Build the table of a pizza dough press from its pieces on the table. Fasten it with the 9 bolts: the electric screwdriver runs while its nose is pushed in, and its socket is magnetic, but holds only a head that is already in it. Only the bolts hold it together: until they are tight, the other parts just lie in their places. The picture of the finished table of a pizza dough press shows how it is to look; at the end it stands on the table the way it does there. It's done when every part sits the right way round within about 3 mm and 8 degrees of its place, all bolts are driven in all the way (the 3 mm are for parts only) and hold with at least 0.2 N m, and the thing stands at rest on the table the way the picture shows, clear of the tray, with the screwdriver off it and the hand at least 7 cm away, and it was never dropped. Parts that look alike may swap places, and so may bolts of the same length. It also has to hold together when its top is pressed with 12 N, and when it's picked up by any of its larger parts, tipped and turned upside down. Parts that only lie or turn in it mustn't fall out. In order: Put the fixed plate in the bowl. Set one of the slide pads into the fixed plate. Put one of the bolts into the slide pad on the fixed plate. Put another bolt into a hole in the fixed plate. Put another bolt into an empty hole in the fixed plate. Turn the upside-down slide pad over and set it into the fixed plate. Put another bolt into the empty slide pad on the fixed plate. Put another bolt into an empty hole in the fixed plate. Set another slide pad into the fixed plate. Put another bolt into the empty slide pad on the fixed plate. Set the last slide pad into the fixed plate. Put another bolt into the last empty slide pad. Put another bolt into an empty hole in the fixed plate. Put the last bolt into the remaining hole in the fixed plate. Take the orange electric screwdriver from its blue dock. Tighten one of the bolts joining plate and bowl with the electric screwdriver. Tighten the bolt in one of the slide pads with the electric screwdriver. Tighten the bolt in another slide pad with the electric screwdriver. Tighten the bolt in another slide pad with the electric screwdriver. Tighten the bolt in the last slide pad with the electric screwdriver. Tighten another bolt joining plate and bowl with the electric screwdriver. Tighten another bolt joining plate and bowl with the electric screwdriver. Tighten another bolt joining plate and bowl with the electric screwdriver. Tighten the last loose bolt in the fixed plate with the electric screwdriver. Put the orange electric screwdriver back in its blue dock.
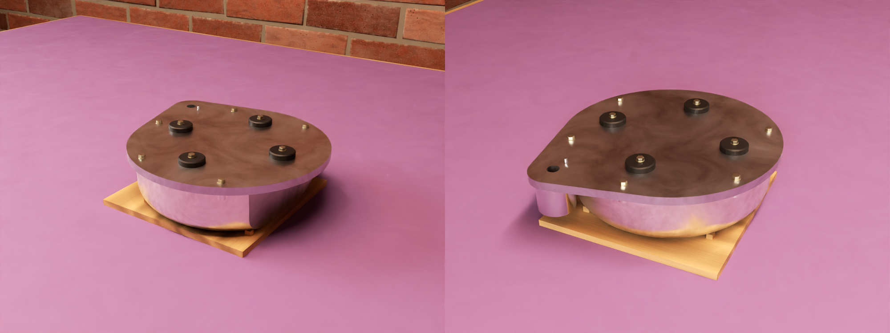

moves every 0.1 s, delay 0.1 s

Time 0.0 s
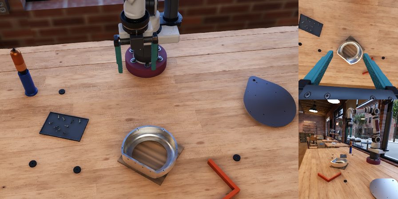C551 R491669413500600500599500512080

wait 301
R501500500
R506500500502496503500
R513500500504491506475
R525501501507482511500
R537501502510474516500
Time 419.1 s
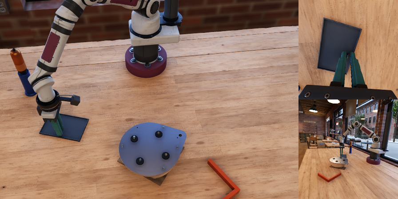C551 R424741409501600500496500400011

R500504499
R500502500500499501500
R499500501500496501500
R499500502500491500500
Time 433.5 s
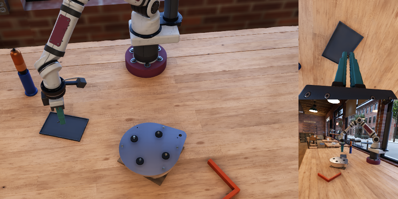C551 R431723410501600504523504403007

R545477495508510474500
R549487495507511472500
R549494496505511471500
R549499496503512470500
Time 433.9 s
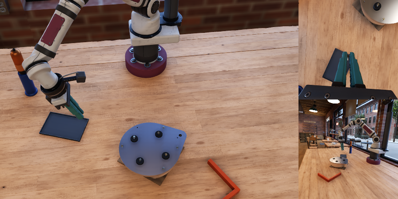C551 R450716409539592511510508401007

R550501496501513469500
R553501496498514468500
R554501495495516467500
R552502495493517468500
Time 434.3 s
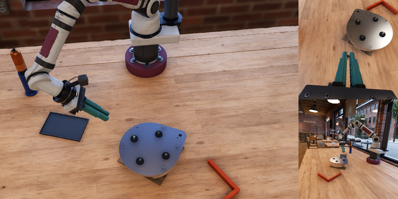C551 R472717407575566498493505400007

R547505496492518471500
R541509498492517474500
R530511499493514480500
R516510500496509489500
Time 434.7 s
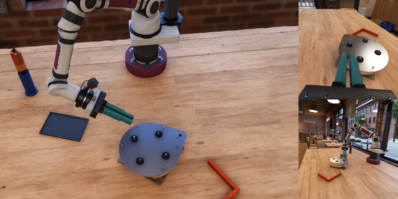C551 R489720405590533473471500404007

R505507500498505496500
R501504500
hold
hold
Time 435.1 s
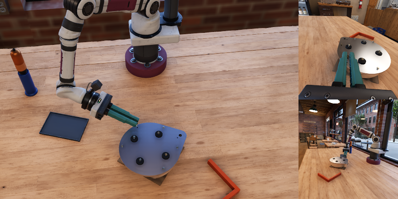C551 R490722405590530468467500406007

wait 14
R501501500
R501502501
R501503501
R500503500
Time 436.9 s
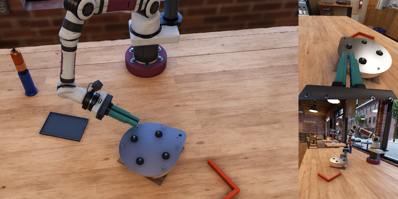C551 R491723405590530468467500406007

hold
R500502500
hold
hold
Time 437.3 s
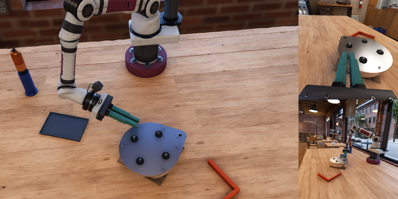C551 R491724405590530468467500406007

hold
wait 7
R500501500499500500500
R500501500497500502500
R500501500
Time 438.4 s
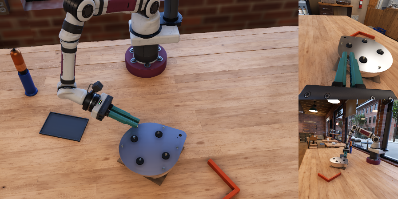C551 R491724405590530468467498406007

R500501500
R500502500
R500502500
R500502500
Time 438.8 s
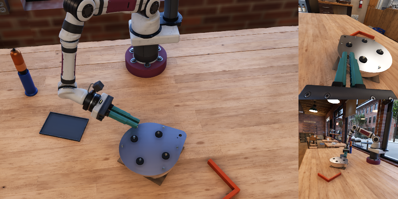C551 R491724405590530468467497406007

R500502501
hold
R500501500
hold
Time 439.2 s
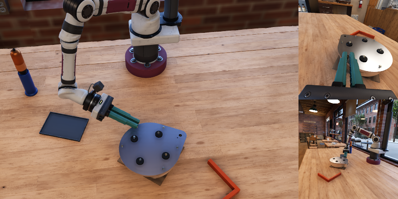C551 R491725406590530468467497406007

hold
hold
hold
hold
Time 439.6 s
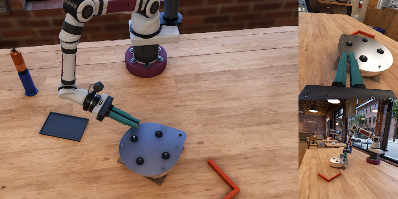C551 R491725406590530468467497406007

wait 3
R500500500499500501500
R500501500498500501500
hold
R500501500499500500500
hold
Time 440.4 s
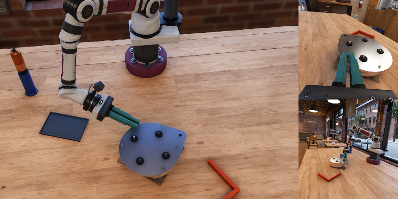C551 R491725406589531467467495406007

hold
R500500500500500500514
R500500500500500500505
hold
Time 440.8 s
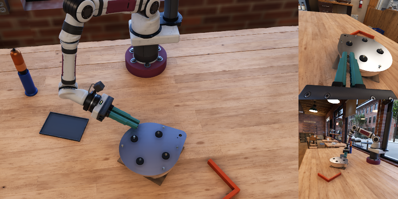C551 R491726406589531467467494406014

hold
hold
hold
hold
